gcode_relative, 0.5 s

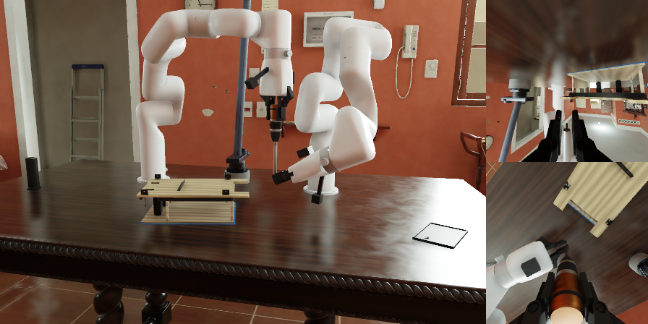R 331 199 304, 1 0 -100, -64 -76 -1, 34. L 341 223 111, -31 -85 -42, 94 -34 0, 14. Camera 1505 368 386, -96 -22 -19, -22 97 1

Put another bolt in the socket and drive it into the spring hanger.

T1 G91 G1 X-0.5 Y-2.1 Z14.1 A0.0 B0.0 C0.0 S23.8
T2 G91 G1 X3.8 Y13.6 Z5.9 A0.0 B0.0 C0.0 S26.0
